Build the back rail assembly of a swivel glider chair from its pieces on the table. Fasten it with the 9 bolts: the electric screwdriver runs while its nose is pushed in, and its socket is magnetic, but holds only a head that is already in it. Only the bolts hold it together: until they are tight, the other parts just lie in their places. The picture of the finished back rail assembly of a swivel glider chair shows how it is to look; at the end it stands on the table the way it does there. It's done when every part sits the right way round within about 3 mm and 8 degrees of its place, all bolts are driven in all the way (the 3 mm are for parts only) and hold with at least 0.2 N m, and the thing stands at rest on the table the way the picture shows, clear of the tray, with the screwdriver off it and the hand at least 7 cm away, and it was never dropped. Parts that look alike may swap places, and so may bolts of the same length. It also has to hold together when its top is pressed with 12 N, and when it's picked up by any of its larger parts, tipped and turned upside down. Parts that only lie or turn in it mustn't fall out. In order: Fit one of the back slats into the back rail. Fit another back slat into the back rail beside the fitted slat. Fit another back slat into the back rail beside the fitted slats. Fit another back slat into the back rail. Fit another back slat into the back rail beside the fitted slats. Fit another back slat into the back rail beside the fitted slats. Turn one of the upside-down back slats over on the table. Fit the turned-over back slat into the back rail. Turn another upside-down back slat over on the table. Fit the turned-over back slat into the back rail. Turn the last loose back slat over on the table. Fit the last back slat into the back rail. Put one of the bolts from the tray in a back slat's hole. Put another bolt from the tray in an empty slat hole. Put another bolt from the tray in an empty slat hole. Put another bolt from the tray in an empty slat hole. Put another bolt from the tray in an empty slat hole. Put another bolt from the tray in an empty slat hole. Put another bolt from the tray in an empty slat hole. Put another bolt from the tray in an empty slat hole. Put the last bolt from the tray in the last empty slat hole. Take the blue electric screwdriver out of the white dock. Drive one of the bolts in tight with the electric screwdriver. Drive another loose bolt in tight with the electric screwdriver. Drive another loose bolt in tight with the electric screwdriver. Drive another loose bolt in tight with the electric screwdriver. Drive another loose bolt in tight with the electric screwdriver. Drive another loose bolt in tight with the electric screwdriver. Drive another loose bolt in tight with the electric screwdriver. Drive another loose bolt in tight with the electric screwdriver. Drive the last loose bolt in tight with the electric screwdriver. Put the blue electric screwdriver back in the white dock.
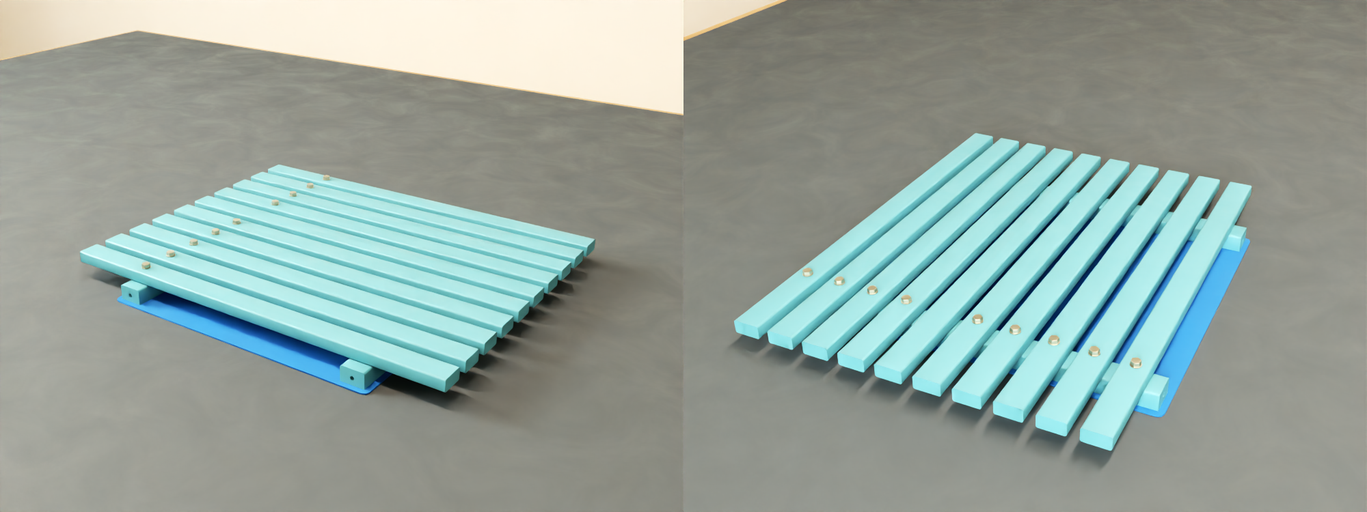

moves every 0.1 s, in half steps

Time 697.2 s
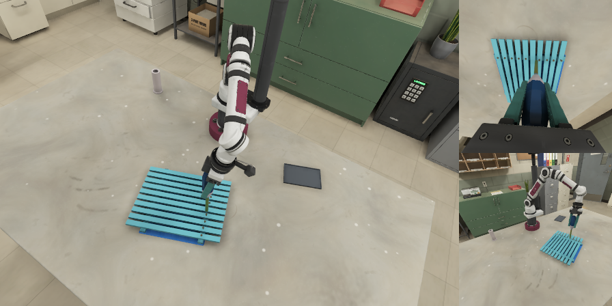C548 R501683373476597505478499403034

R498498486
R500500494
R501500497
R502502499
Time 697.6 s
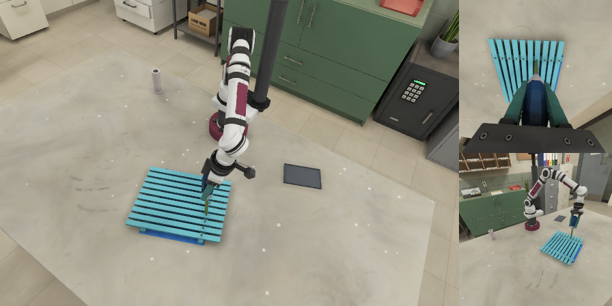C548 R501683372476597504478499402034

R499504498
R499504498
R500504500
R500504500
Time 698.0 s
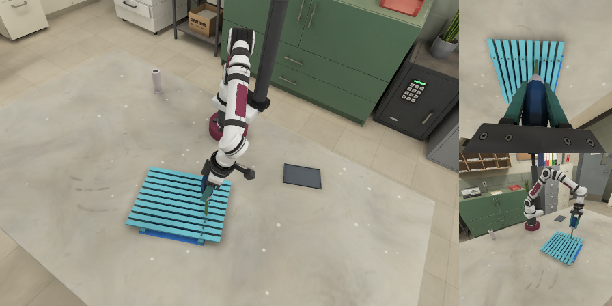C548 R501684372476597504478499402034

hold
hold
hold
R501504502
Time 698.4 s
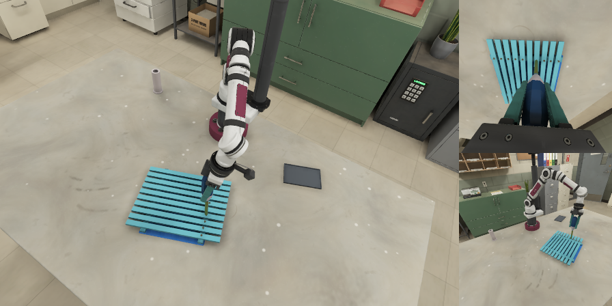C548 R501684372476597504478499402034

hold
hold
hold
hold
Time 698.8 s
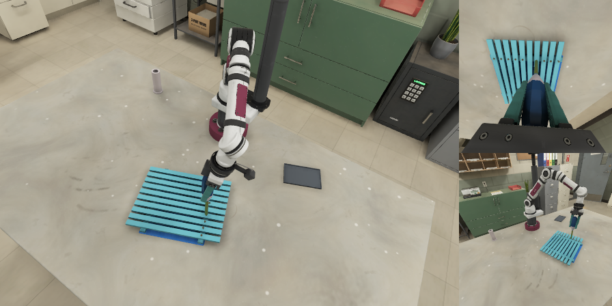C548 R501684372476597504478499402034

hold
hold
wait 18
R500502500500496500500
R500502500500480500500
